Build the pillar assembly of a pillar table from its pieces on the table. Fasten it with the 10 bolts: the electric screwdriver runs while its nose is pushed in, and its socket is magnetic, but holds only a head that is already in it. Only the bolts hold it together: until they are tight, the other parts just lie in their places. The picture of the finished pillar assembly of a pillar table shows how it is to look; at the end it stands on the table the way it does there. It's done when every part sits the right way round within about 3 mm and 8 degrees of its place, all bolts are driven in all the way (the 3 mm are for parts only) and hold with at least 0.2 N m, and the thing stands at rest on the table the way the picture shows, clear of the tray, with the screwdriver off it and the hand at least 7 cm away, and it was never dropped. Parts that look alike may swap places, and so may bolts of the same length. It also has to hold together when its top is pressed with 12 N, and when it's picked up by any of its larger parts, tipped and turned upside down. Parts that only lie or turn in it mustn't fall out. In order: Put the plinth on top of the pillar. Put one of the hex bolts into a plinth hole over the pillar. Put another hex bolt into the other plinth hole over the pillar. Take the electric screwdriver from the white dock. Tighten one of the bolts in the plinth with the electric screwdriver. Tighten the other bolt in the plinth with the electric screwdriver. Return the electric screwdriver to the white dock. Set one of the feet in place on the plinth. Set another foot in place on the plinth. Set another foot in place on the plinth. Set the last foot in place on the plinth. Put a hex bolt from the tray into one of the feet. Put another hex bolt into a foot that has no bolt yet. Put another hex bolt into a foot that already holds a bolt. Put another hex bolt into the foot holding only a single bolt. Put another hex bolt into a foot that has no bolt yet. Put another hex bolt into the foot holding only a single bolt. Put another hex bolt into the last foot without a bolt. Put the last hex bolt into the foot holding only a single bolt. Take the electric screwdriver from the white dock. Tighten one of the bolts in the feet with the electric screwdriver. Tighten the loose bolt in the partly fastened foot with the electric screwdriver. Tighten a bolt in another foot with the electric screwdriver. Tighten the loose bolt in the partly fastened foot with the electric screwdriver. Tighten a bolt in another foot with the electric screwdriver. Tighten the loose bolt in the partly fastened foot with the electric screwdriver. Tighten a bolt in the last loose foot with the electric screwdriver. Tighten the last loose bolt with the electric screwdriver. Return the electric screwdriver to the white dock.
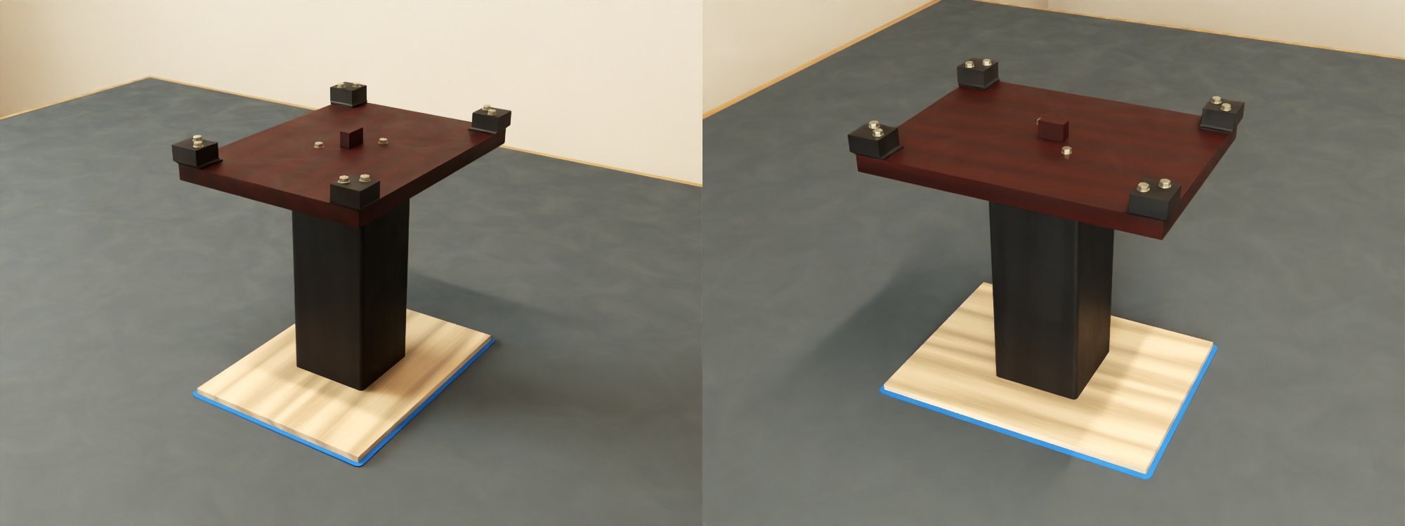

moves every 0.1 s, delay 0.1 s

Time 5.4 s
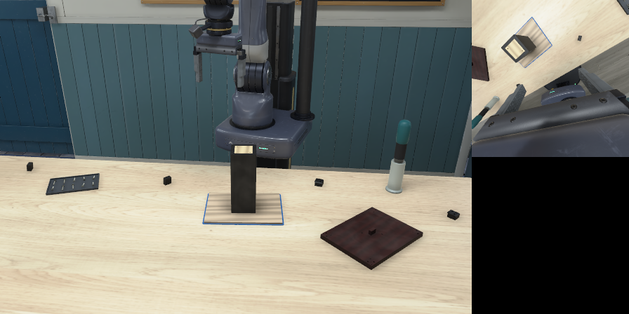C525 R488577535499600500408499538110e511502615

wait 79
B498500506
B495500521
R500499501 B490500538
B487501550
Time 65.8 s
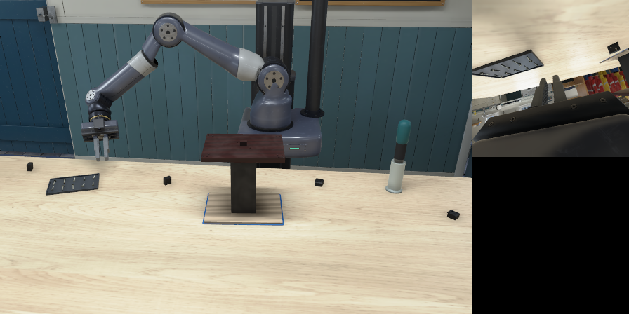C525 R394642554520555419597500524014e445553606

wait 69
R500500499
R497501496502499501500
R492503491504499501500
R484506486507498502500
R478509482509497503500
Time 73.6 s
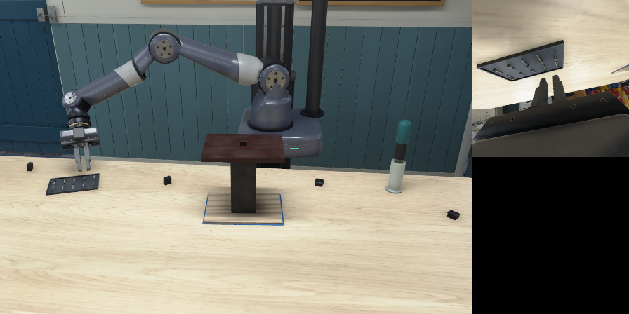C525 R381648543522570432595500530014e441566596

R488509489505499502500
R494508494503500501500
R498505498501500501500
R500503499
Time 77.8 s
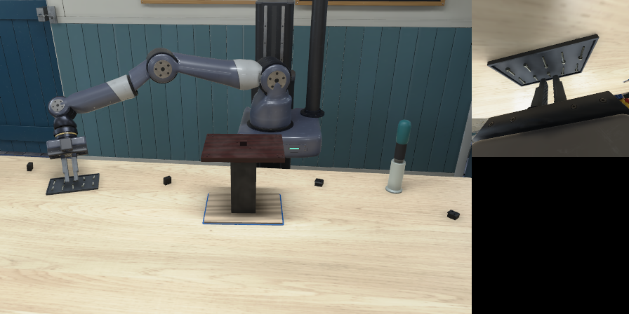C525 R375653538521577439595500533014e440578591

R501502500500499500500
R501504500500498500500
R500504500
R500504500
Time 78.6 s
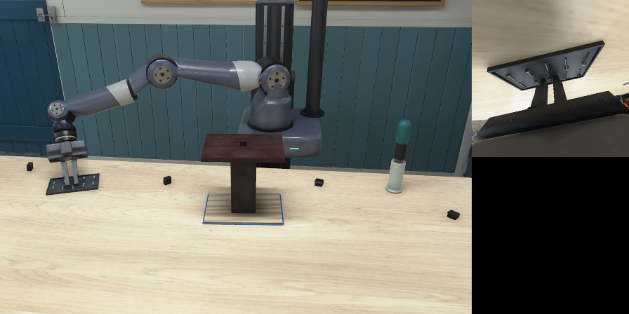C525 R375656538522577440594500534014e439582591

R501500500500500500486
hold
hold
hold
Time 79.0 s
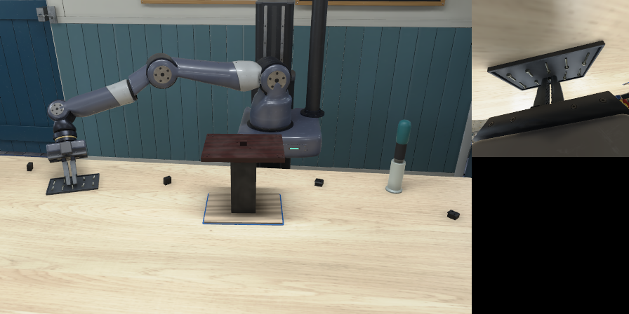C525 R375656538522577440594500534007e439582591

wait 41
R501498500
R501496500
R501490500
R503484500500499501500
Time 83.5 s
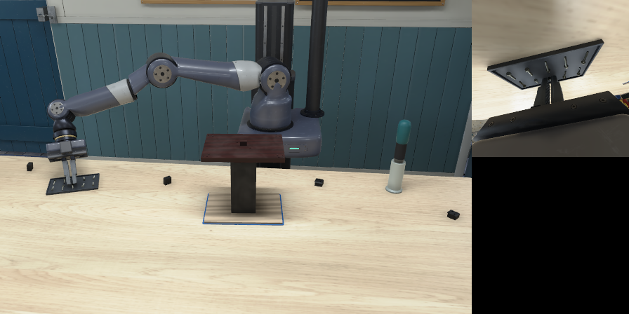C525 R375655538522577440594500534006e439582591

R509480499501498503500
R517478497503496505500
R527478495505494508500
R536479492506492510500
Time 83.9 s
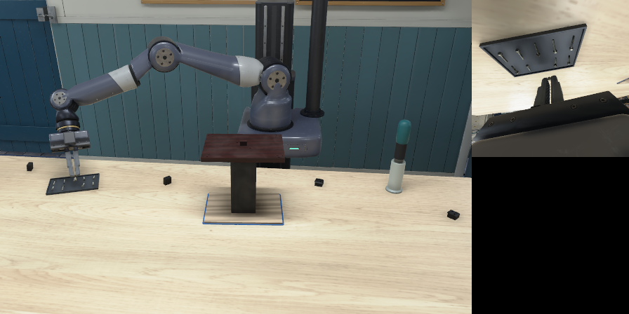C525 R380646537520579443592504538006e442569590

R542479491507491512500
R545478490507490513500
R545478490507489512500
R545478489508489512500
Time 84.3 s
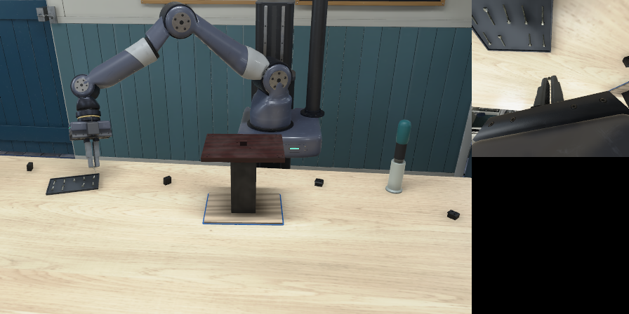C525 R398637532512587453584517552006e455543586

R545478489508490513500
R547478490507490513500
R547479490507490513500
R545479489508490513500
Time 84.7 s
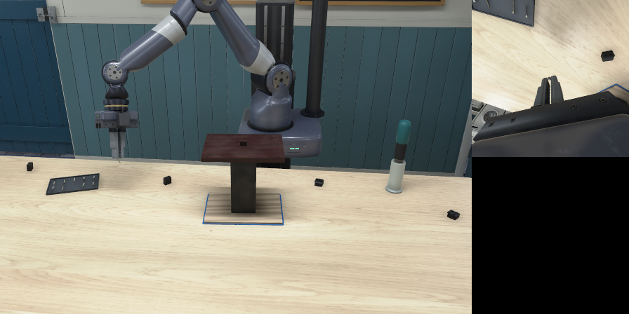C525 R418628528500593464570526567006e474525583

R544479489508490512500
R543479489507490512500
R542480490507490513500
R544481490507489513500
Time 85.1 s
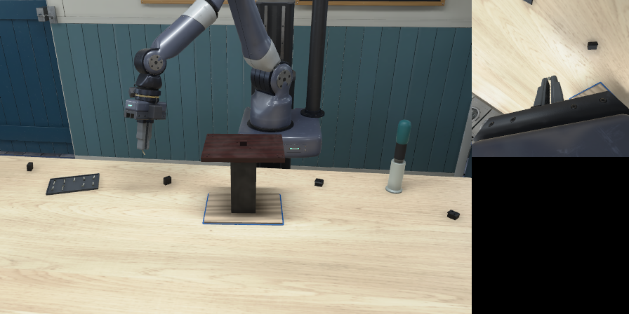C525 R437618522486595474553530579006e493513583

R544481490507490512500
R543479490507490512500
R544477490507489513500
R544478491508490513500
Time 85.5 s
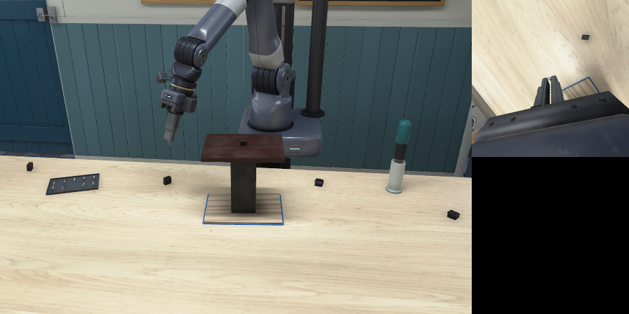C525 R456609517470593480533530590006e510507587

R546481491508490513500
R545485491507490513500
R545490490507489513500
R545494489508489512500
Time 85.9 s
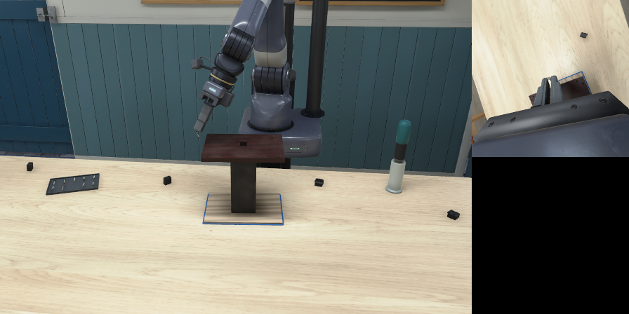C525 R476601513454587484513524596006e521504591

R544497490508490512500
R545499491507490513500
R542503491506490512500
R537507491506491511500
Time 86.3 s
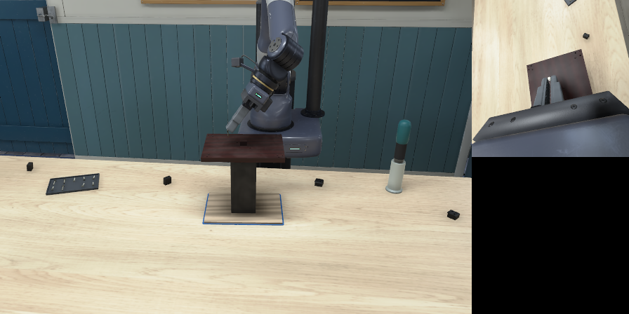C525 R497600508440578485493514599006e527505587

R527509493505493508500
R518509495503495505500
R510508497502498503500
R503506499
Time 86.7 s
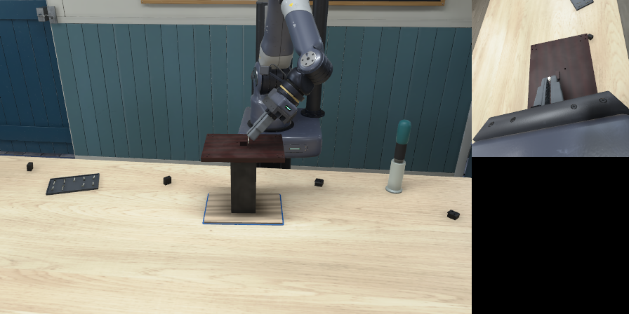C525 R508604505432572484483506598006e534508579

R500503499
hold
hold
R499500501
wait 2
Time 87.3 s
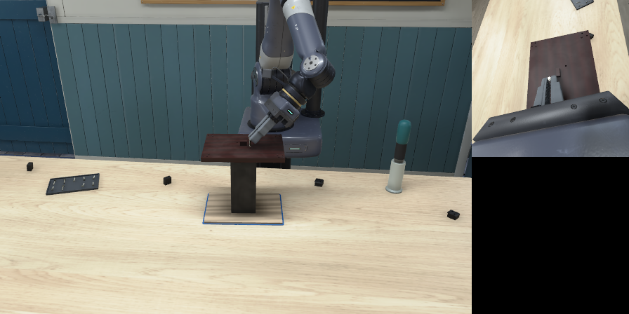C525 R508605505432572484483505598006e534509577

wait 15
R500501500
R500502499
hold
R500501500
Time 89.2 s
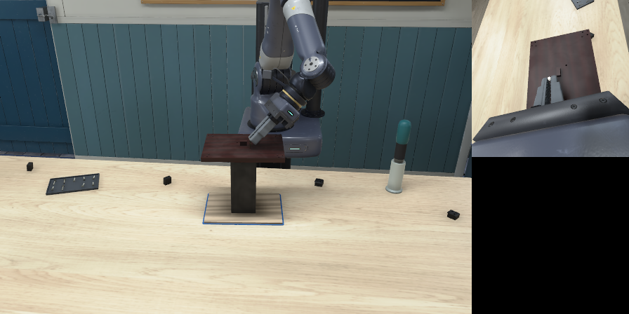C525 R508606504432572484483505598006e535509577

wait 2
R500500501
R499501501
hold
R499500501
hold
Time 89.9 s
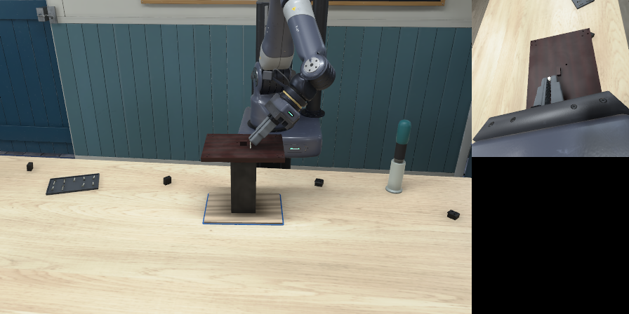C525 R509606504432572484483506598006e535509576

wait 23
R499500500
hold
hold
R499500499
R498500499
hold
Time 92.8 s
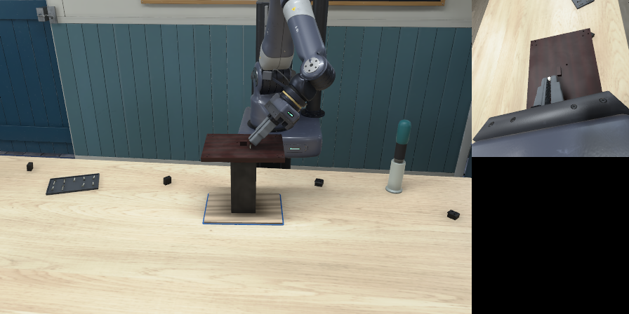C525 R508606504432572485483505598006e535509576

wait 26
R500499500
hold
hold
R500500501
hold
hold
R499501501
hold
R499500501
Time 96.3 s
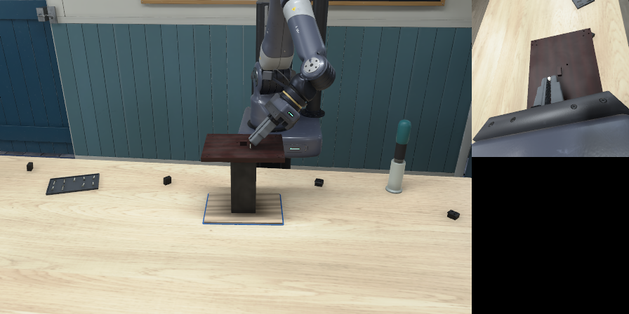C525 R508606504432572484483506598006e535509576

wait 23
R500499500
R499499501
hold
R499500502
hold
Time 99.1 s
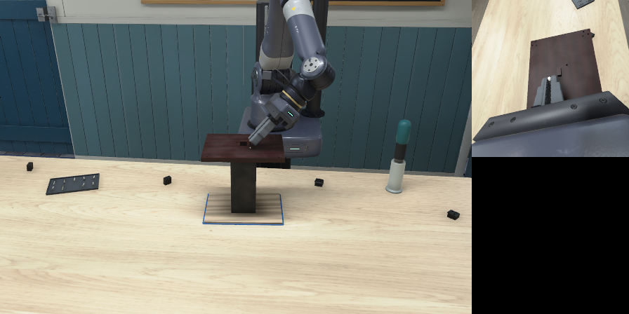C525 R508606504432572484483505598006e535509576

R499501501
hold
hold
hold
hold
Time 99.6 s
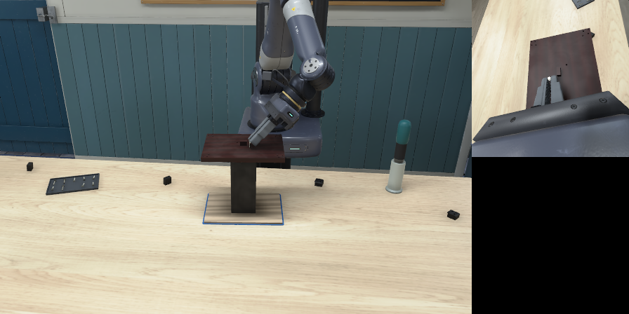C525 R508607504432572484483506598006e535509576

R499501501
hold
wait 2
R499501500
hold
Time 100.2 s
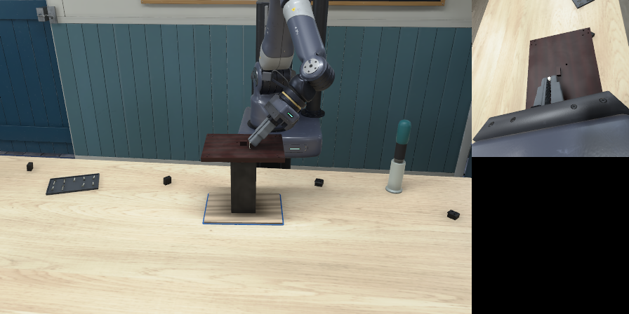C525 R508607504432572484483506598006e535509576

R499501500
R499501501
R500501501
hold
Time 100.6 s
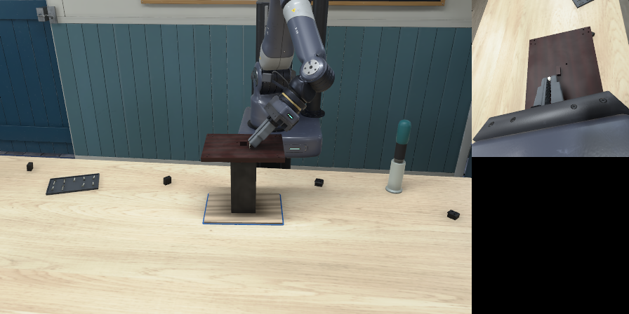C525 R508608504432572484483505598006e535509575

hold
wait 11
R499499500500499500514
R499499500500499500506
hold
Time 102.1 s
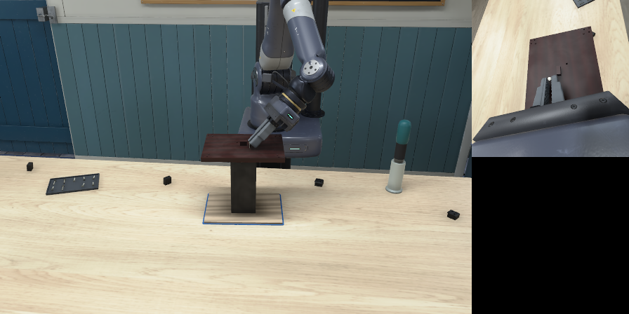C525 R508608504432572484482505598013e535509575

hold
hold
hold
hold
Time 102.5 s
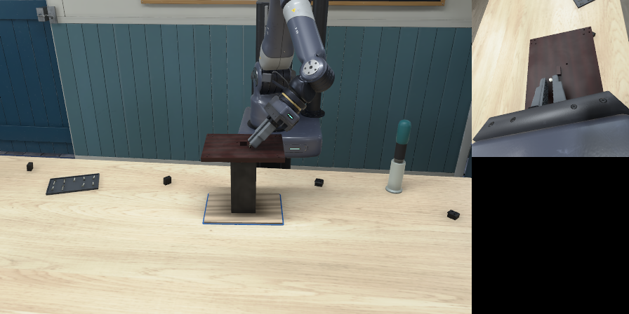C525 R508608504432572484482505598012e535509575

hold
hold
hold
hold
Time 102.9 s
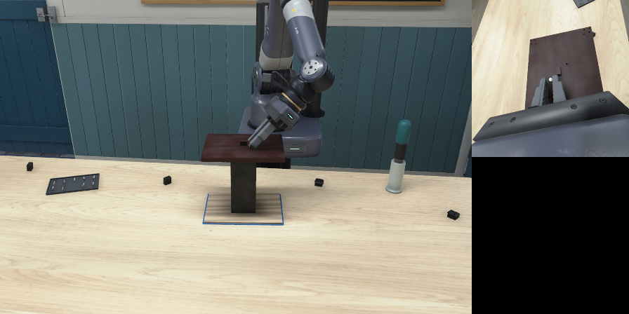C525 R508608504432572484482505598012e535509575

hold
hold
hold
hold
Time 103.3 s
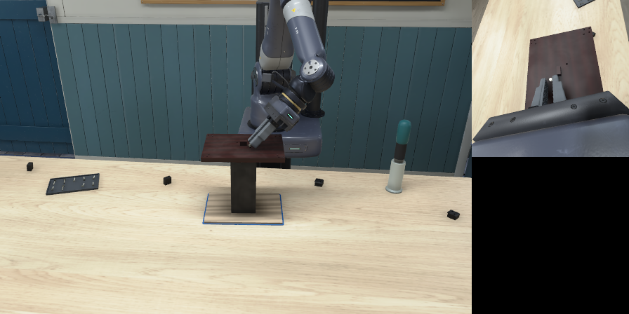C525 R508608504432572484482505598012e535509575

hold
hold
hold
hold
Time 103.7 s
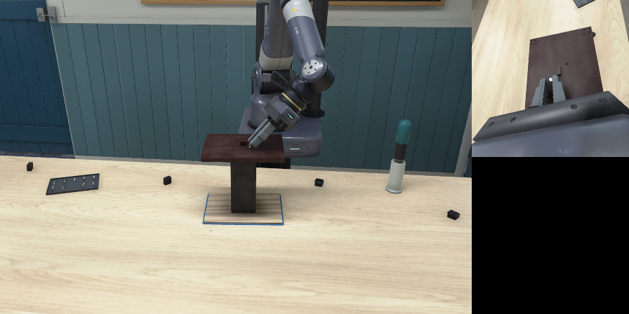C525 R508608504432572484482505598012e535509575

hold
hold
hold
hold
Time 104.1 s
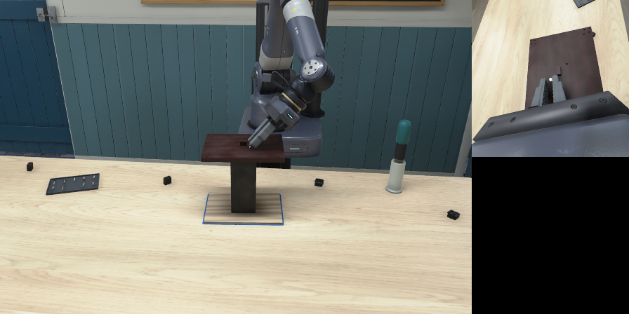C525 R508608504432572484482505598012e535509575

hold
hold
hold
hold
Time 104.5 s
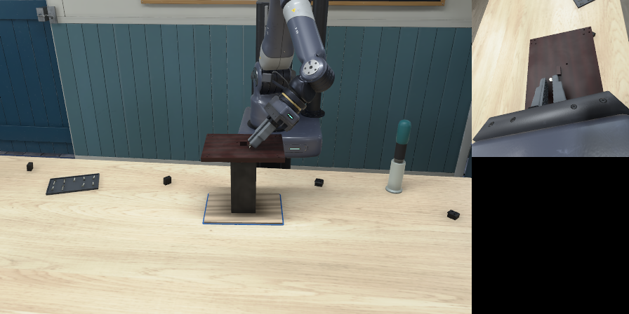C525 R508608504432572484482505598012e535509575

hold
hold
hold
hold
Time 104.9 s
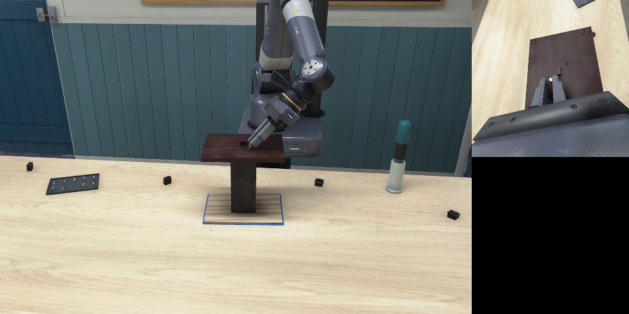C525 R508608504432572484482505598012e535509575

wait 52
R500499501
R500497501
R501492501
R501487502
R498485503502499499505
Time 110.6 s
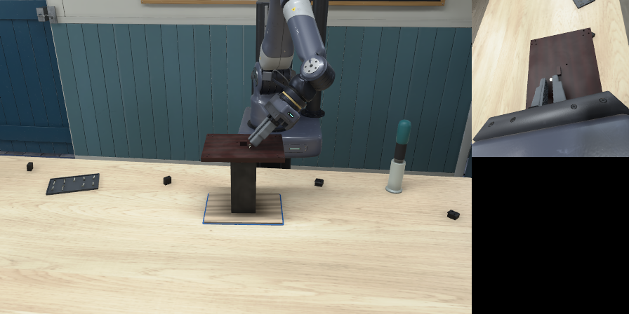C525 R509606504432572484482505598012e535509576

R491486505504496497500
R483489507507494496500
R473493510510492495497
R467498513511490494500
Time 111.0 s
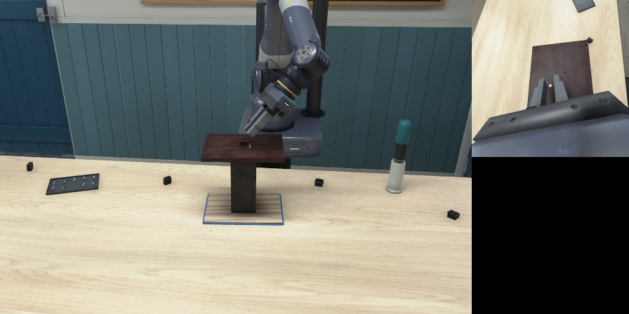C525 R505600506436575485477500597017e532507582

R462500515512489493500
R461501515513489492500
R463503513513489492500
R465504512512488493500
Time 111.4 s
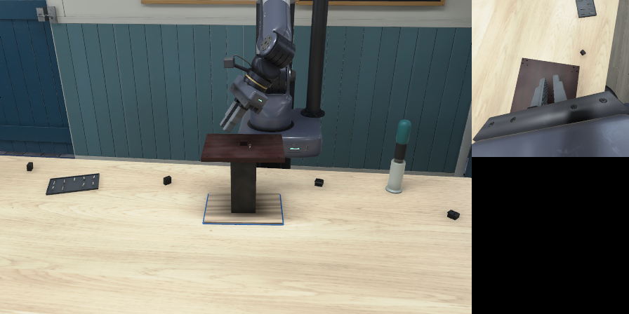C525 R489600512446584491461485591014e525505588

R463506513512488494500
R462509513513488494500
R462512512513489493500
R462514513513489493500
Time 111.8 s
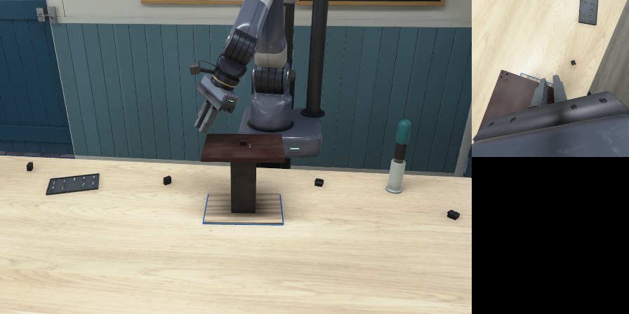C525 R473603518456590499444474579014e519505586

R462515514513488493500
R462517514513488493500
R461519514513489494500
R462519513513489494500
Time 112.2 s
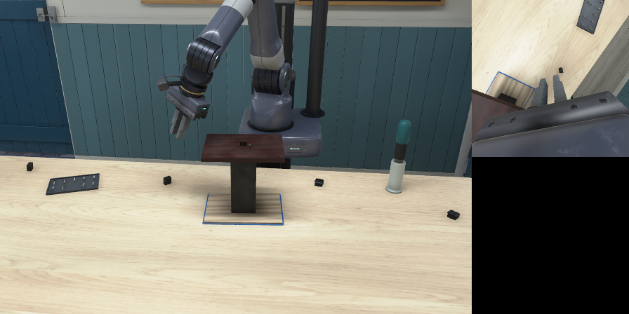C525 R456610524466593511429467562014e510509579

R463518513513488493500
R463518513513488493500
R462518514513489494500
R463518514512489494500
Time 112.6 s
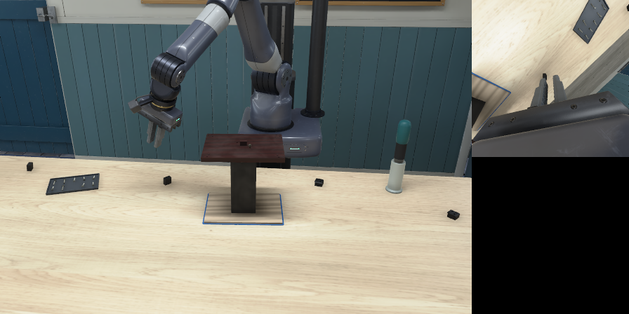C525 R439619529473593525416465541014e497517571

R463519514512489493500
R463520513513489494500
R464519512513488494500
R463519512513488493500
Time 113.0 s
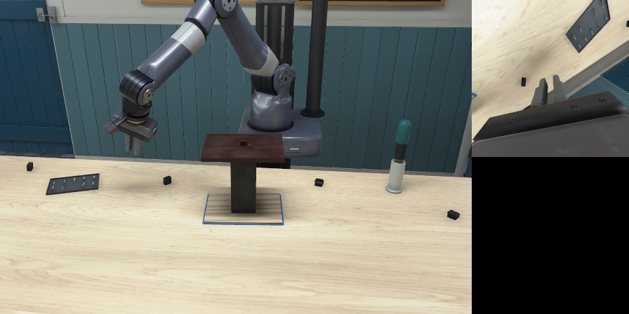C525 R422627535477590538407468520014e483528564

R464517512513489494500
R463518512513489494500
R463518512512488494500
R462519512513488493500
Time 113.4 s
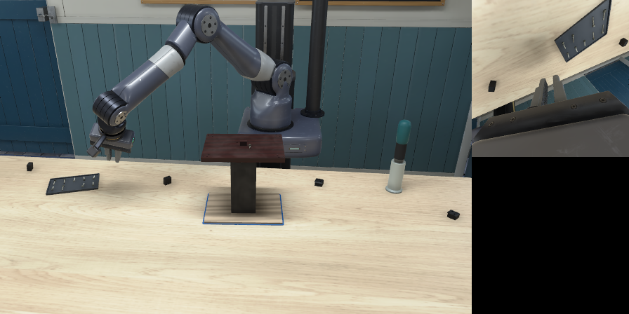C525 R406636540479583552403477497014e471544559

R463519512513489494500
R464519512512489494500
R466518512511489494500
R472516510510491496500
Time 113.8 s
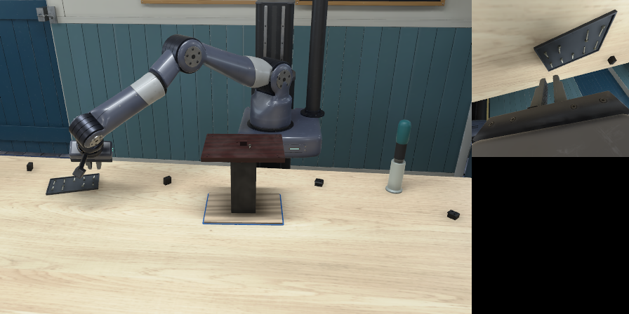C525 R389645545478574564403491477014e461564556

R480515508507493497500
R488512505504495498500
R494508504
R499504502501499500500
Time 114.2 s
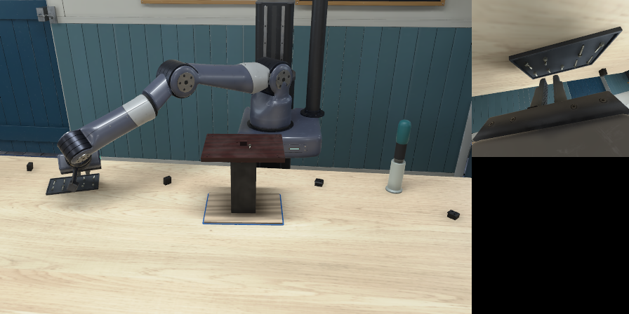C525 R380651549475568569406500467014e456580556

hold
hold
hold
hold
hold
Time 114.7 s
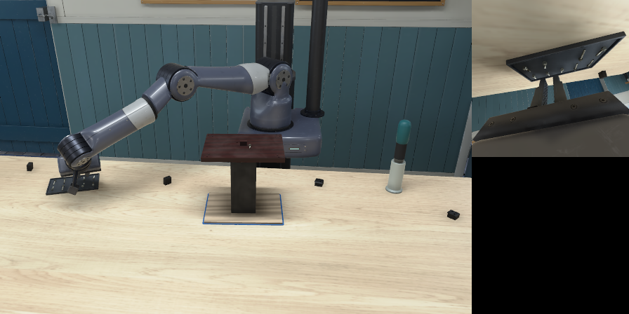C525 R379653549475567570406500466014e456581556

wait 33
R500501501500501500500
R500505501500502501500
R501506501
R501505500500501500500
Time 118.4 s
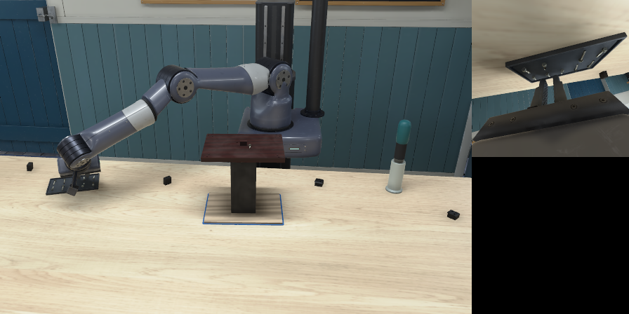C525 R379654549476567570406500467014e456583556

R501503500
R501502501
R501500501500500500486
R501500501
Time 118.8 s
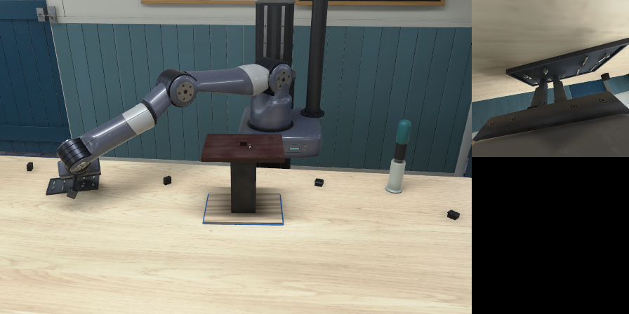C525 R379656549476567571405500468014e455586556

hold
hold
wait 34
R501499501
R501496501
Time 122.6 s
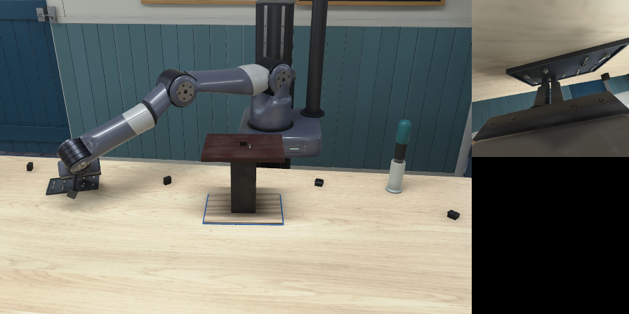C525 R379656549476567571405500468006e455586556

R501492501
R503487500499500500500
R507483498498499499500
R516479496495498498500
